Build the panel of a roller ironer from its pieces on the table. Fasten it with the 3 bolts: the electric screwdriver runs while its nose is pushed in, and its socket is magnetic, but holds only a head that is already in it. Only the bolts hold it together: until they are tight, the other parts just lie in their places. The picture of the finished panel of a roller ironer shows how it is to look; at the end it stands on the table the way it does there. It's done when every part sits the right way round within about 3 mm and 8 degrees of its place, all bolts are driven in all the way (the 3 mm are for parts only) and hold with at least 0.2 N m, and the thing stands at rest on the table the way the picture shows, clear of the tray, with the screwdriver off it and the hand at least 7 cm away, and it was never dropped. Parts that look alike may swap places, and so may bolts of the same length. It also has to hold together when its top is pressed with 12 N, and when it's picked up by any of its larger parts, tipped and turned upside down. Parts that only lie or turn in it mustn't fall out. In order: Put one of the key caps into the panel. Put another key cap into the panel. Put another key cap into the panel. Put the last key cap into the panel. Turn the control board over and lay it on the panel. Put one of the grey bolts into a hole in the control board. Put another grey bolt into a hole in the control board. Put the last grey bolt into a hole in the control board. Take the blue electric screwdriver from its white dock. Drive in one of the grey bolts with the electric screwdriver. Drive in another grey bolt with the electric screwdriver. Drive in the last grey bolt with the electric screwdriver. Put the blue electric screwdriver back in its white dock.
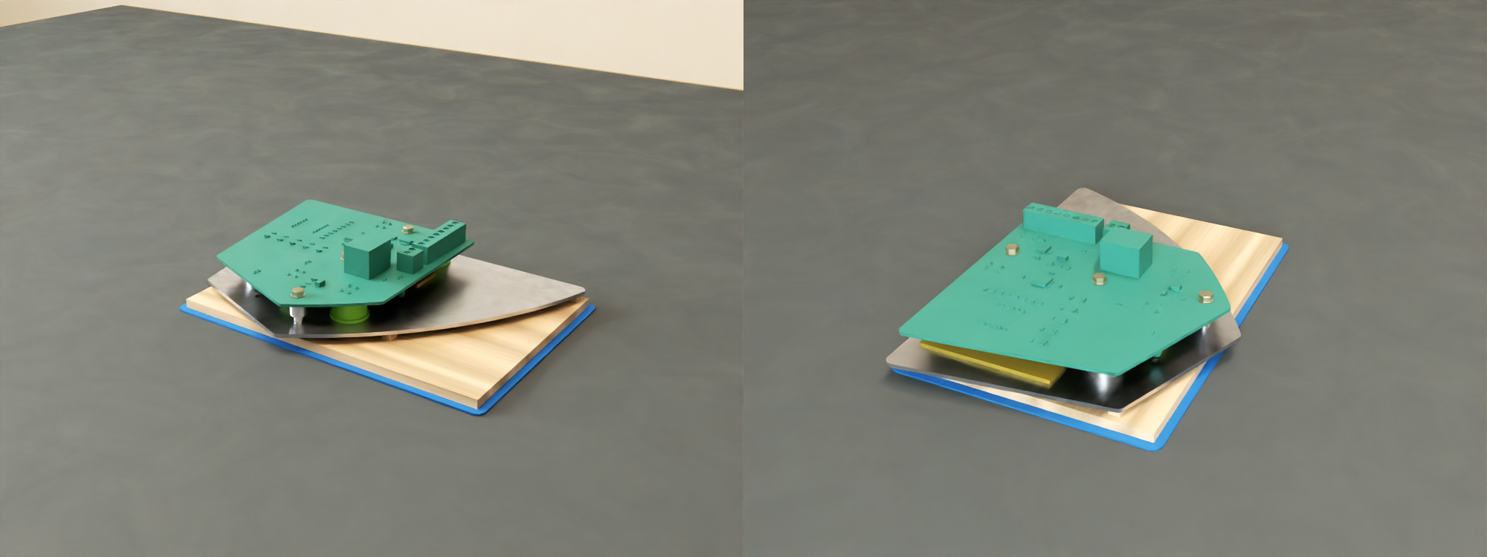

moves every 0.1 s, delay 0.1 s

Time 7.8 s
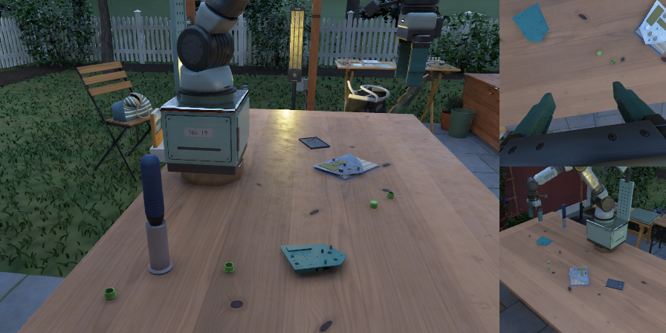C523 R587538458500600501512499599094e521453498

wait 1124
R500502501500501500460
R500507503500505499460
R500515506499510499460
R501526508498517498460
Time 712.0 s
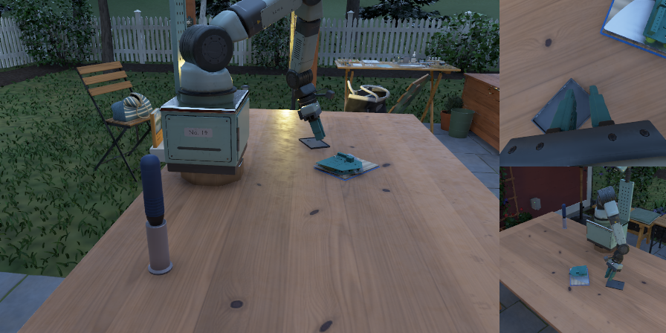C523 R570614597533593486470496405024e546487568

R491504532507486522500
R493503524506489517500
R495502515504493512500
R497502508502496506500
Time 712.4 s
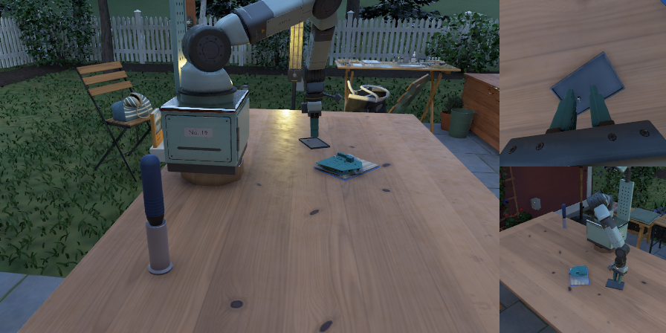C523 R566615610505600498491499400024e555495558

R499501503
hold
R500500499
hold
hold
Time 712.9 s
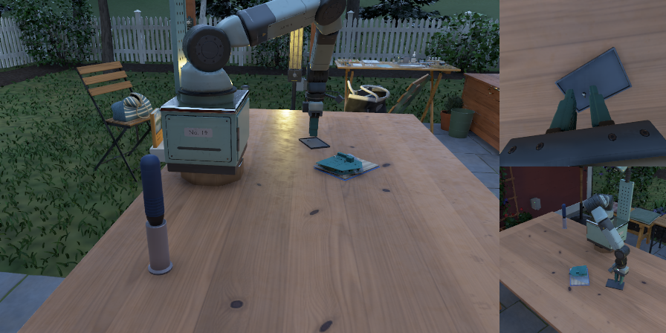C523 R565615612500600500494500400024e557498556

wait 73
R500500500500500501489
R500502500
R500505500500500500500
R500509500
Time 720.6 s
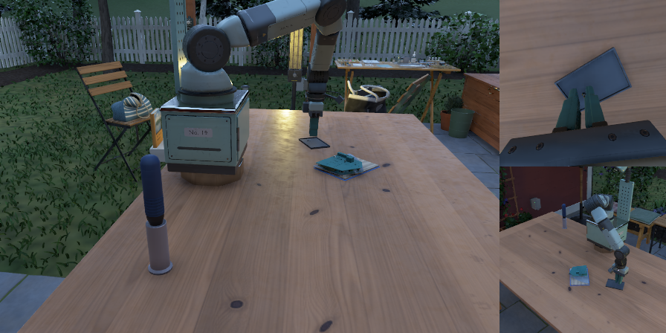C523 R565616612499600500494500400013e558499555

R500511500
R500510500
R501507501
R501505501
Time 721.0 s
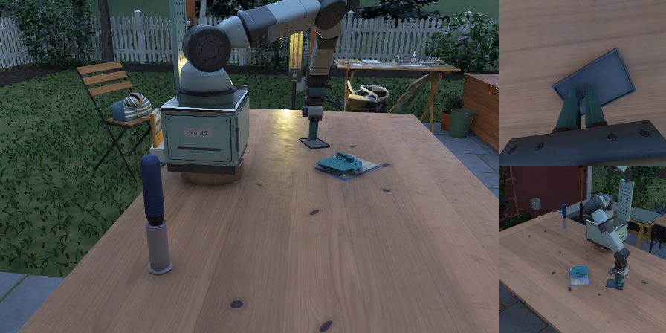C523 R565620612499600500494500400013e558501557

R500505501
R499504501
hold
R500501500
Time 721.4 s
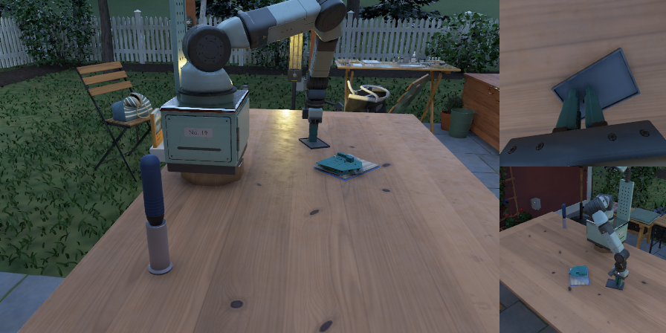C523 R565621612499600500494500400013e558503558

R500501500500500500487
hold
R500500500
hold
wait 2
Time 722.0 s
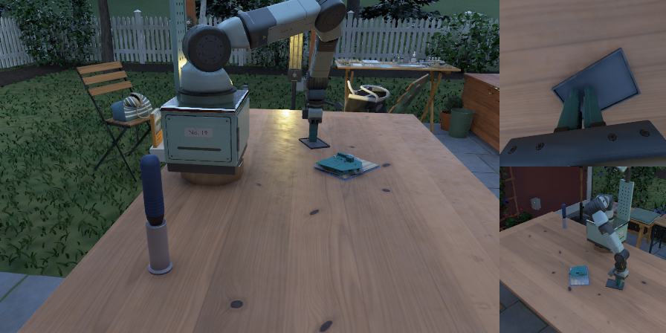C523 R565622612500600500494500400007e558503558

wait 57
R500499500
R500494500
R500488500
R500482499500503499500
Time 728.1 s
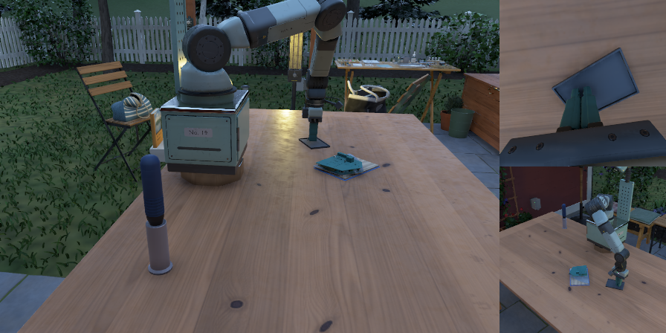C523 R565620612500600500494500400006e558502558

R501481496499507498500e496484495
R504484490498514496500
R506491484497520495500
R507495480496525494500
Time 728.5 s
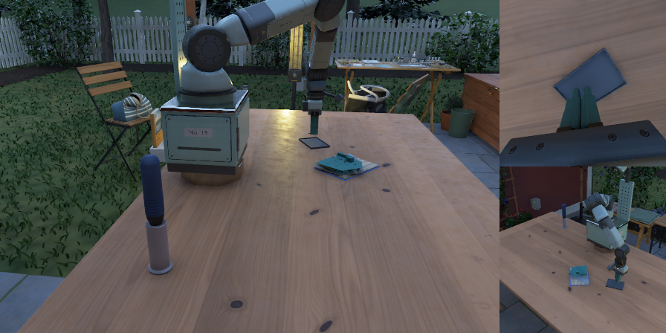C523 R566613609504600498481499402006e556496556

R508497479495527493500
R507498479495528492500
R506499480496527492500
R506498479496527493500
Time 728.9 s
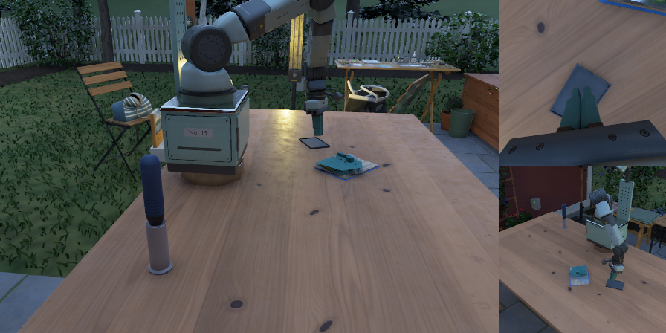C523 R569612601511599489445497417006e552489560

R506498478495527493500
R506498477494528494500
R505498477493528495500
R505498477492528497500
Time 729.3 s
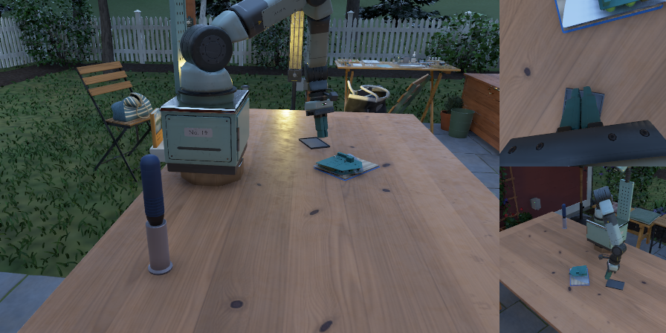C523 R572611592514596477417499445006e548486564

R503498478491528498500
R504498478491528499500
R504499479492527499500
R503499478492527499500
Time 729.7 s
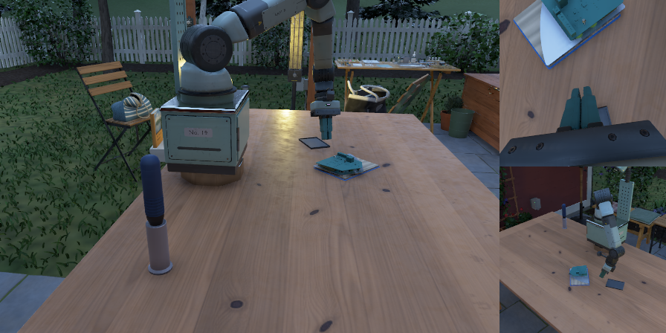C523 R573611583504592462402497482006e549489565

R502499479491527499500e508511495
R502498479491528500500
R502498480492527501500
R501498480492527502500
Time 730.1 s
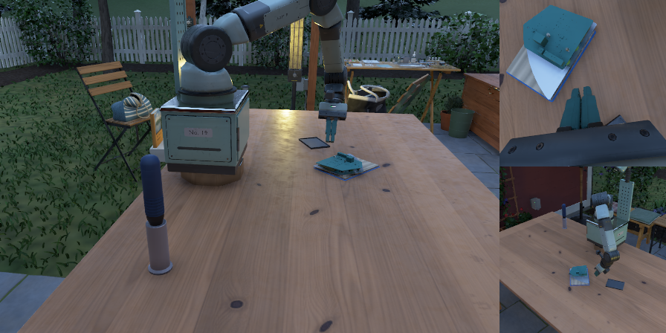C523 R574610574487587452402498522006e552493563

R501498481493527504500
R502498481493528505500
R503497482494528506500
R502496482493528506500
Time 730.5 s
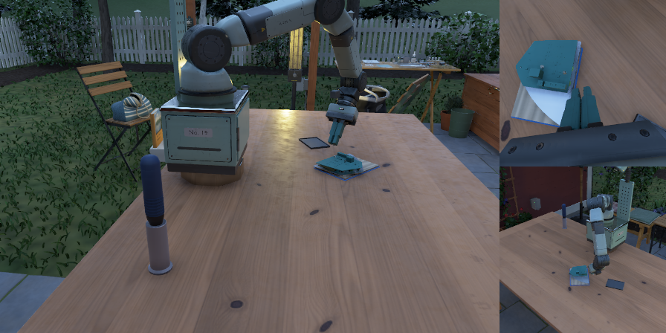C523 R575609566463580453419497558006e557499558

R502497483494527506500
R502498484494527506500
R502499483494528506500
R502498484495528507500
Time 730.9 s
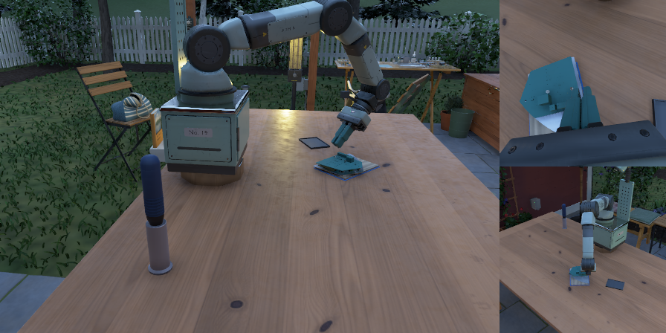C523 R576608559440572466448498586006e561507551

R502498486498527508500
R502499486499528508500
R503499486500527508500
R504498486501528509500
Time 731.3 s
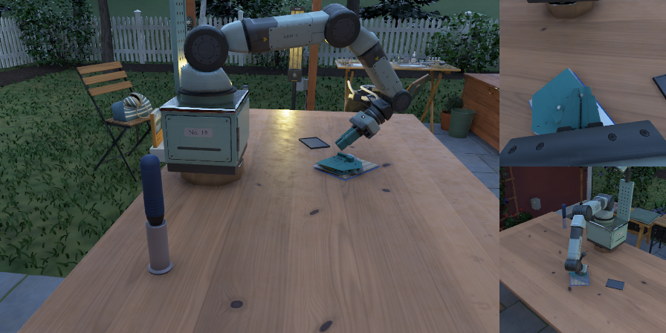C523 R577607553424564491486498599006e565514540

R505498487501528509500
R506498487500527509500
R506498487501527508500
R506497487502528508500
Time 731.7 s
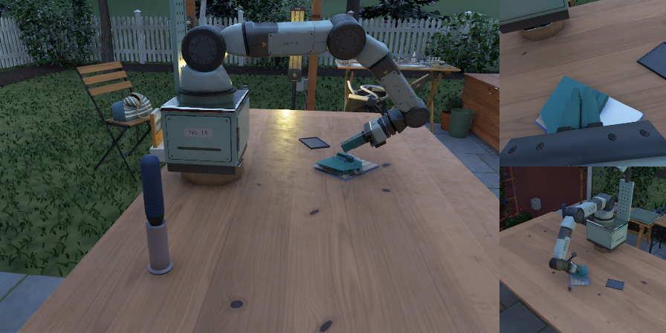C523 R580606548418553522525498597006e567520525

R507496486503529508500
R508496486504528507500
R509496487506527505500
R510496487507527505500
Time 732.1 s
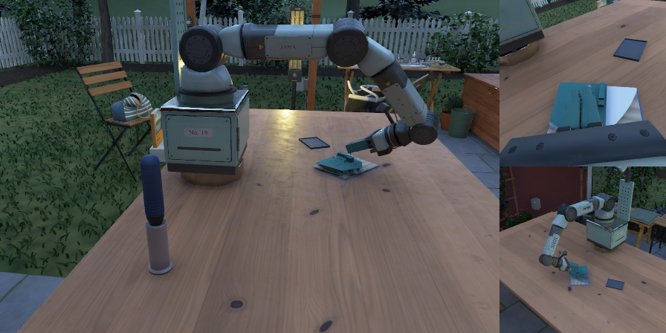C523 R583604542429543556561498579006e566522510

R511495486507528505500
R511496485507528505500
R511497484507528505500e483500458
R510499486506526505500
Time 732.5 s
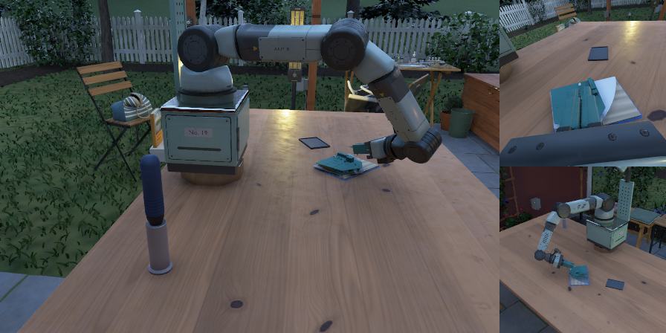C523 R588603536455532583587497549006e561522493

R510501486506523504500
R507507490504517503500
R504511494503510502500
R501511497501505501500
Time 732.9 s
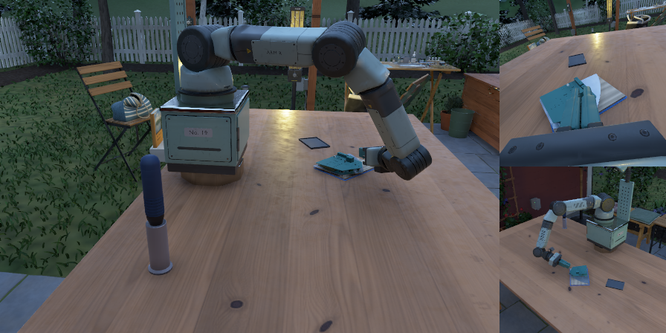C523 R591604531479524595598500522006e555524480

R500509498
hold
R500502500
hold
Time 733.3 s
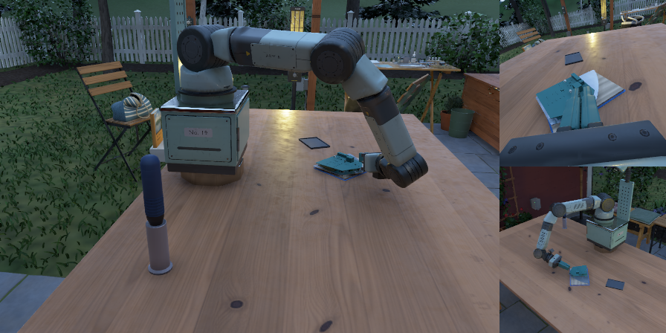C523 R591607531482523596598500519006e554527479

hold
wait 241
R499501502
R498503504
R497505507
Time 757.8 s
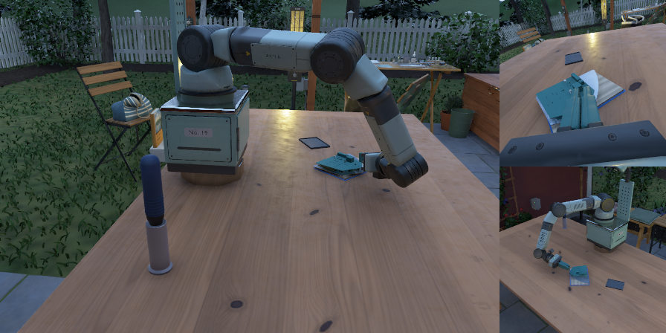C523 R591607531481523595598500519006e555527479

R496506509
R497506508
R497505506
R498503503
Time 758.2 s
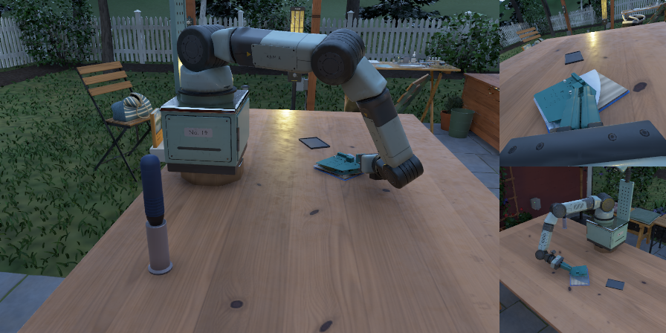C523 R590609534481523595598500519006e555528480

R499502501
R500502500
hold
hold
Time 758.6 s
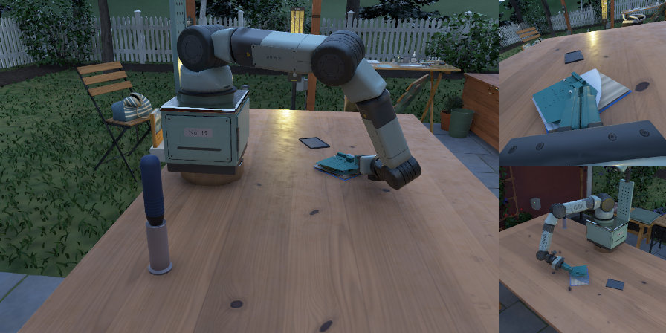C523 R589610535481523596598500519006e555529480

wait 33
R500501501498500500500
R501501501497500500500
hold
hold
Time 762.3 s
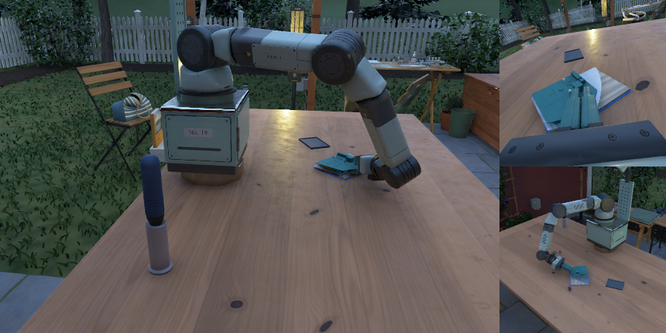C523 R589611535481525595598501519006e555528481

hold
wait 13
R500502500
R500503500
hold
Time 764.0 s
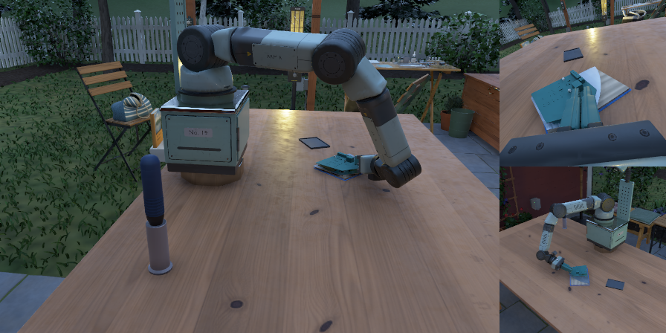C523 R589611535481526595598501519006e555528481

R500501499
hold
hold
hold
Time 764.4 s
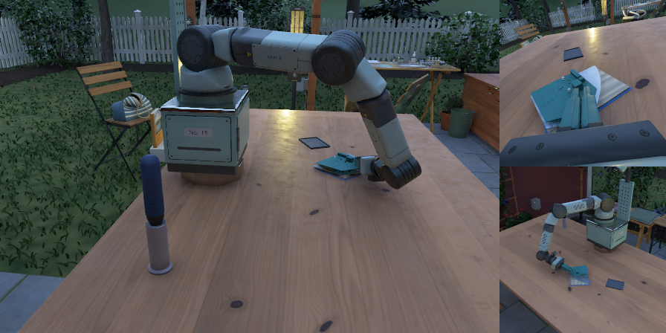C523 R589612535481526595598501519006e556528481

hold
hold
hold
hold
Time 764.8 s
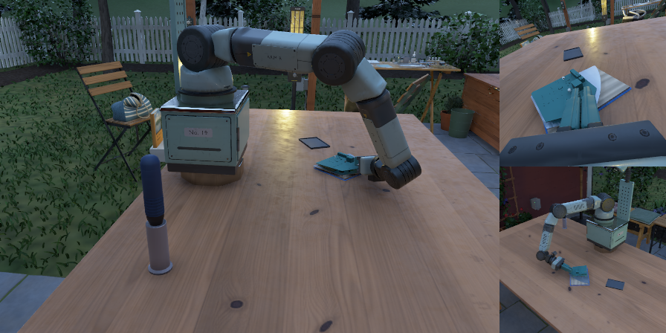C523 R589612535481526595598501519006e555528481

hold
hold
hold
hold
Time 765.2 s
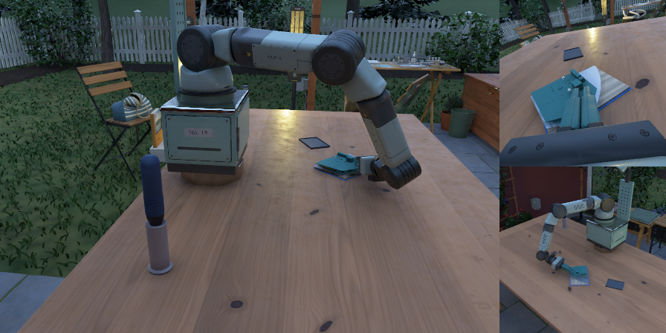C523 R589612535481526595598501519006e555528481

hold
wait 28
R500500500500500500514
R500500500500500500507
hold
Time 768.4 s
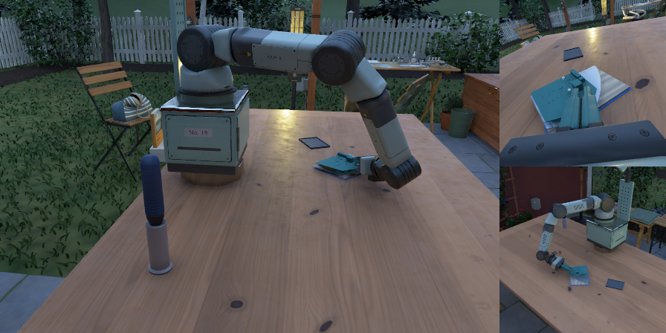C523 R589612535481526595598501519014e555528481

hold
hold
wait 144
R500498501
R500495501
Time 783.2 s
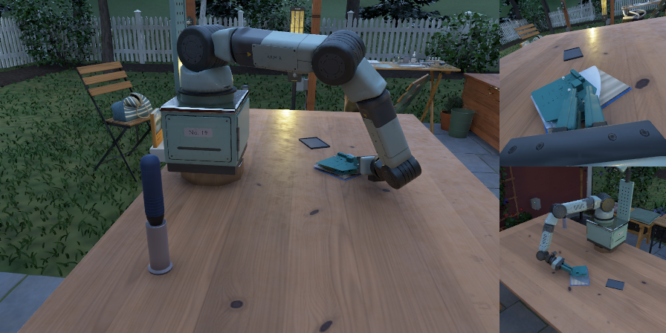C523 R589612535481526595598501519013e555528481

R500490500
R499485497
R496481489498501500500
R492480478495502500540
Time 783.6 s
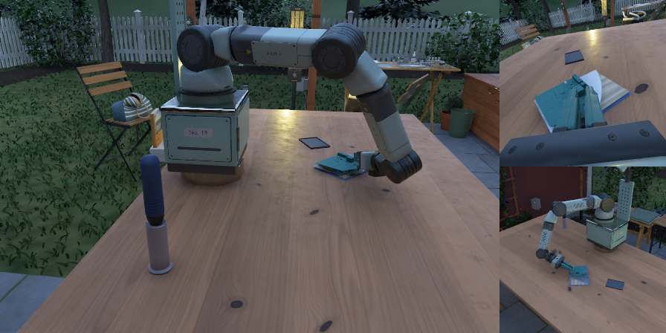C523 R589607535481526595598501519013e555525480

R487482466493503499540
R483483456491503499540
R483485450490504499540
R484485448489504499530
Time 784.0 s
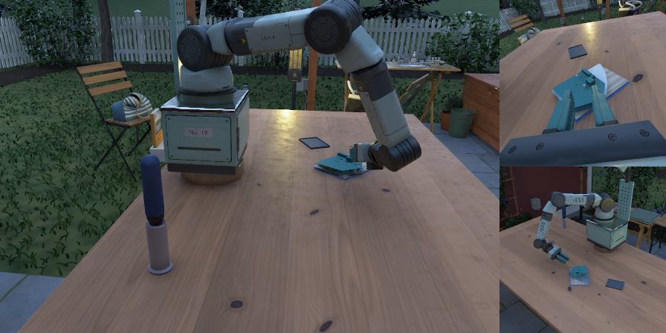C523 R584600520486536592599501514037e550511474

R483486446489504499500
R482486446489504499500
R479486448489504499500
R476486452489504499500
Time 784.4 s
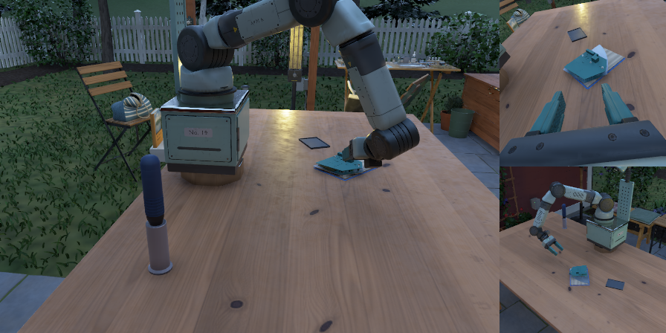C523 R577594497493551586600501508060e541498469

R474485452489504499500
R472485451489504500500
R471485450490504500500
R469484450489504500500
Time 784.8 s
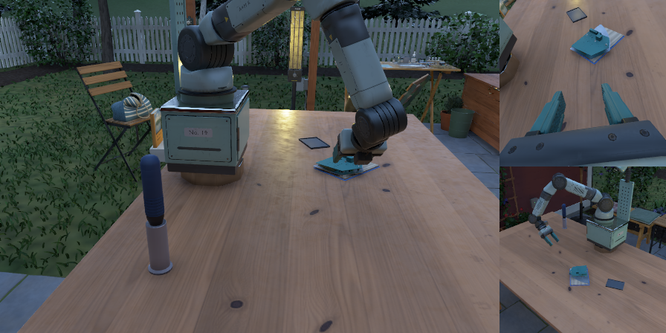C523 R566588477499564577600501501060e531486466

R468484454489504501500
R466485459489503501500
R461486461489504501500
R459487464489504500500
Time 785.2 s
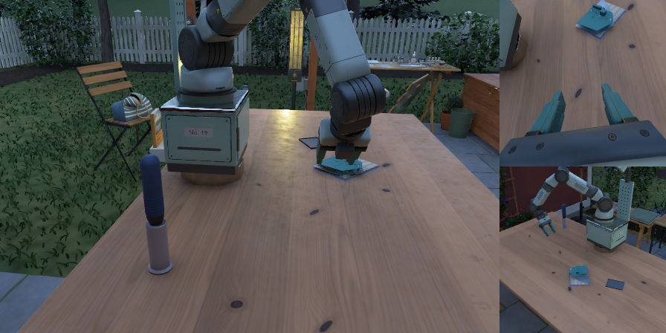C523 R552581458503575566600501496060e522477465

R458487464489504501500
R458486463489504501500
R456485464489504502500
R454484467489504502500
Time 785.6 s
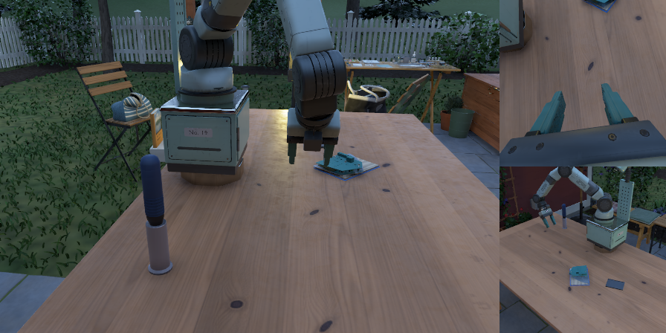C523 R535576443506584553599500489060e512469465

R452483475489504502500
R450482483489504502500
R451483492490504502500
R449482498490504502500
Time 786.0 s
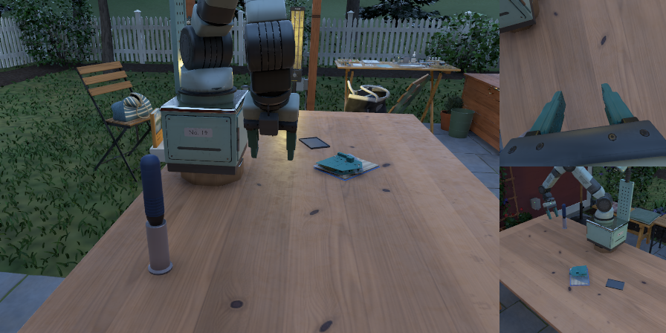C523 R515569433506592539599500483060e503460469

R446481500489504502500
R442480499489505503500
R445484497490504503500
R448488492490504503500
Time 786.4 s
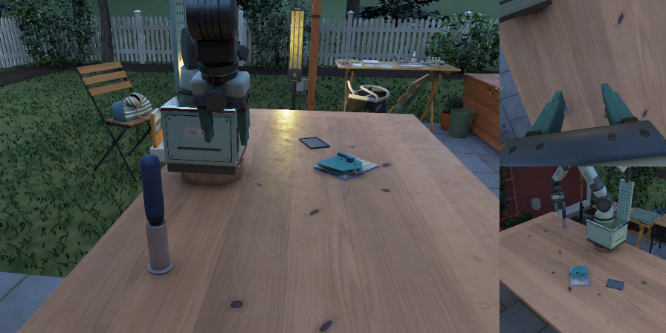C523 R492561433506597524597500476060e492450479

R451492482490504503500
R454494472490504503500
R457495466490504504500
R464497467491504503500
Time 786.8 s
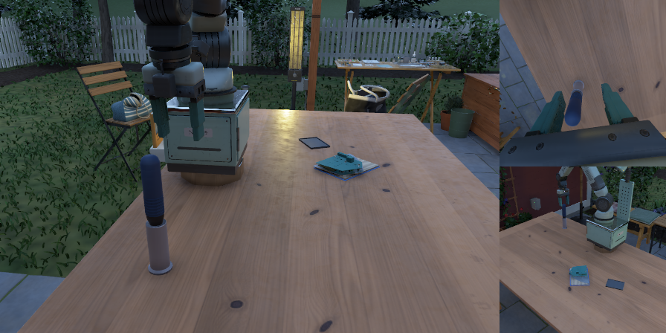C523 R472558424503600509596500471060e485448481

R473498474493503502500
R483499483495502502500
R492500492
hold
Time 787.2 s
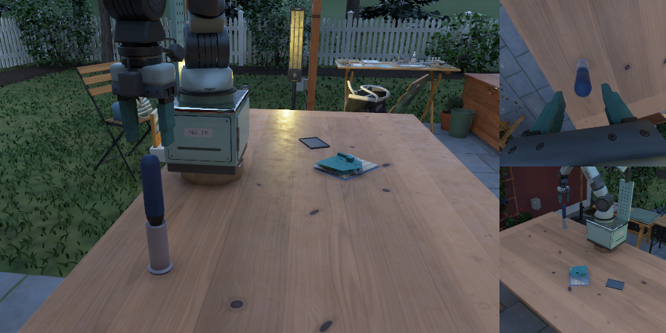C523 R462557414500600501594500467060e482450477

hold
hold
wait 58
R500502499
R499507498
